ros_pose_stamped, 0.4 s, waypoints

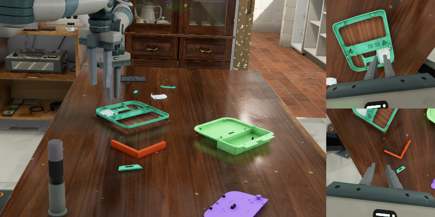R 454 -332 231, 0 1 -100, 87 -50 0, 40. L 473 -40 93, 1 -1 -100, -83 -55 0, 20. Base. Camera 600 -1763 654, 4 94 -33, 100 -3 4
right_pose: {position: {x: 0.4540, y: -0.3317, z: 0.2306}, orientation: {x: -0.866, y: -0.501, z: -0.002, w: 0.002}}
right_gripper: {position: 0.0398}
left_pose: {position: {x: 0.4731, y: -0.0396, z: 0.0934}, orientation: {x: 0.881, y: -0.472, z: 0.007, w: 0.003}}
left_gripper: {position: 0.0196}
base: {forward: 0.0000, left: 0.0000, turn_left: 0.000}

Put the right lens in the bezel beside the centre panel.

right_pose: {position: {x: 0.4540, y: -0.3301, z: 0.2311}, orientation: {x: -0.866, y: -0.501, z: -0.002, w: 0.002}}
left_pose: {position: {x: 0.5297, y: 0.0505, z: 0.0876}, orientation: {x: 0.704, y: -0.710, z: 0.004, w: 0.001}}
left_gripper: {position: 0.0186}
base: {forward: 0.0008, left: 0.0000, turn_left: 0.000}
